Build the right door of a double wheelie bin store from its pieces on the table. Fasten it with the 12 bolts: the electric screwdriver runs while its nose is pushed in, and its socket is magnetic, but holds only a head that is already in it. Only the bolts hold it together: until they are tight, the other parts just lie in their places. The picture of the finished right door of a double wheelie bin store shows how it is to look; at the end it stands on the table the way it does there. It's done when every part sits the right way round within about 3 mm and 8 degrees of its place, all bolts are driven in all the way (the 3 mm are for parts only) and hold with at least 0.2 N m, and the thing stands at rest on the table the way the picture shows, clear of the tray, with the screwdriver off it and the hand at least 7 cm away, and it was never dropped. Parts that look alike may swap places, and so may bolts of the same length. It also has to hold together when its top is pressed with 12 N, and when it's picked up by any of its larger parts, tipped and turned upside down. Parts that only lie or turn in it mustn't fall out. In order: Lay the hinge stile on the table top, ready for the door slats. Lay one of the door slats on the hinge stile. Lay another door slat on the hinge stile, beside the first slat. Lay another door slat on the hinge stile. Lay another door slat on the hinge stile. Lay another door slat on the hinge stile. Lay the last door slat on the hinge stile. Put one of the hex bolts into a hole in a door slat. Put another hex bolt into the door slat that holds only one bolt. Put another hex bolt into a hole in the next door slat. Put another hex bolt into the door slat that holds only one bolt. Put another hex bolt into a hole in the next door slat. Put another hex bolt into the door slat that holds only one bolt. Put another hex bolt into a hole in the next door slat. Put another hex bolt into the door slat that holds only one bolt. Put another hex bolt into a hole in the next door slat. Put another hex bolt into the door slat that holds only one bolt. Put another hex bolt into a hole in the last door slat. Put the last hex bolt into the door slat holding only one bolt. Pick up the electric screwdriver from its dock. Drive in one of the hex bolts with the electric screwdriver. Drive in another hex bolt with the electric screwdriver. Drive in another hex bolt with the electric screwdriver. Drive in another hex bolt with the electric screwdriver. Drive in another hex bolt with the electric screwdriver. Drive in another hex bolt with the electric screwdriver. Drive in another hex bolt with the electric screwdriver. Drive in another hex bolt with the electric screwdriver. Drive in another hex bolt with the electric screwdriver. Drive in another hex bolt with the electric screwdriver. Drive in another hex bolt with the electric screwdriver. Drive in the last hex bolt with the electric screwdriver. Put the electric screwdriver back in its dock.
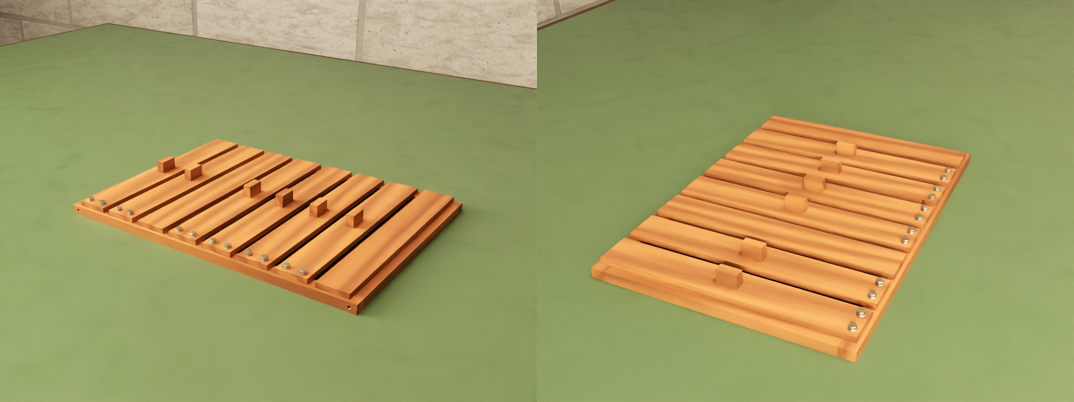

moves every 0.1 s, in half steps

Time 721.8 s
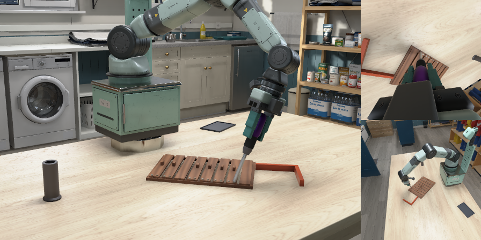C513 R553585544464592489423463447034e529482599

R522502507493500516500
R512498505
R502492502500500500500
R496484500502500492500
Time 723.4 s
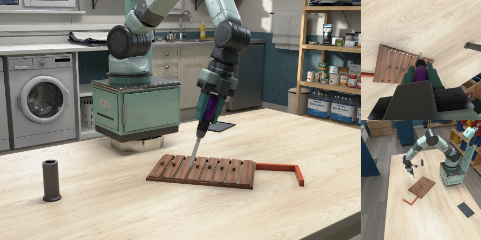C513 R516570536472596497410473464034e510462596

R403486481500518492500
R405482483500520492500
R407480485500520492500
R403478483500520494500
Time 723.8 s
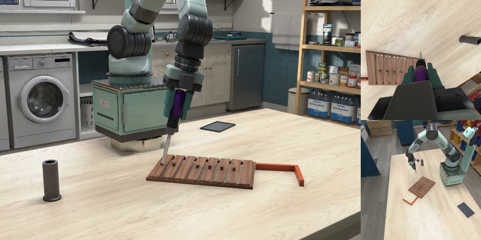C513 R495567532479598501405479478034e498456592

R403478483500522494500
R403480483498522492500
R401482478498520492500
R399484480498522494500
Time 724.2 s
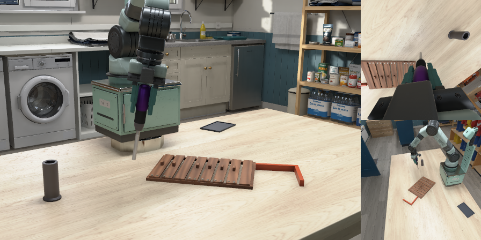C513 R473563528485599503401485494034e486452588

R403486483496522494500
R401484484496522492500
R403482485498520492500
R401480484496520494500
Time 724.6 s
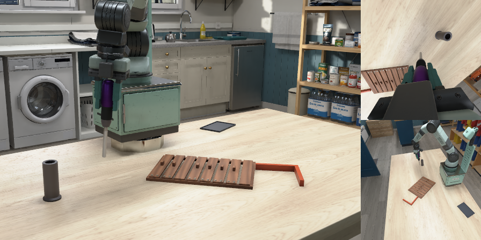C513 R451560525491600503401491510034e474451585

R401482484496520494500
R401484480496518494500
R399486478496518494500
R403486479496518494500
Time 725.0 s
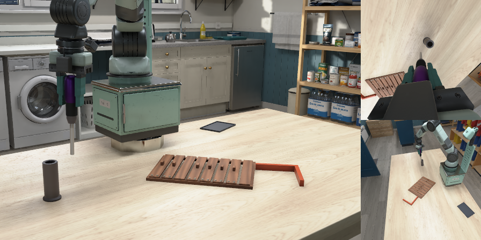C513 R429557520497600502403496525034e463452581

R415488483496516494500
R441490489496510496500
R460492492
R482494495500502500500
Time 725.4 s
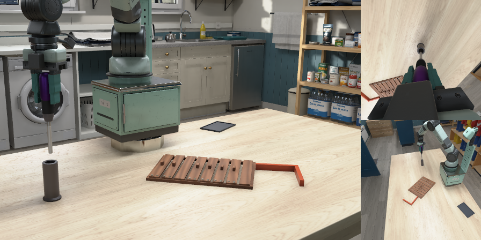C513 R418555518500600500405500531034e455454577

hold
hold
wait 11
R500500500
R502508500
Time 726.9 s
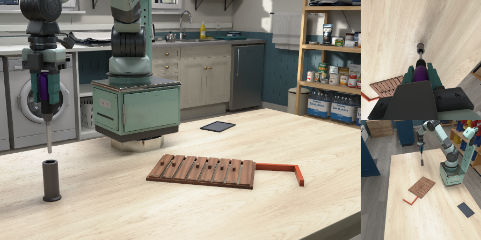C513 R418555518499600500405499531034e454454577

R502518500
R500538502
R498558500
R498570502
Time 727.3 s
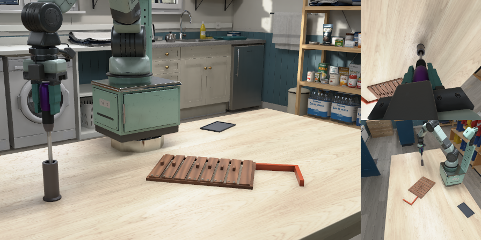C513 R418563518500600500405500531034e454458574

R500574502
R500566502e496532470
R500558500
R502544500
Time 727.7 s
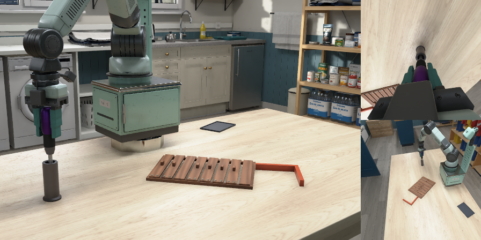C513 R418578518500600500405500531034e452465567

R502530500
R502520500
R502514500
R502510500
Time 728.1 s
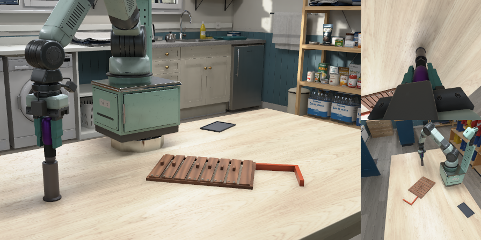C513 R418584518499600500405499531034e451467565

R504506500500500498500
R504504502
hold
hold
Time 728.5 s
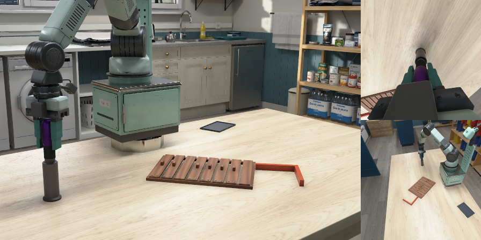C513 R417585518499600499405499531034e451468564

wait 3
R506504502502500498514
hold
hold
R500498500500500498500
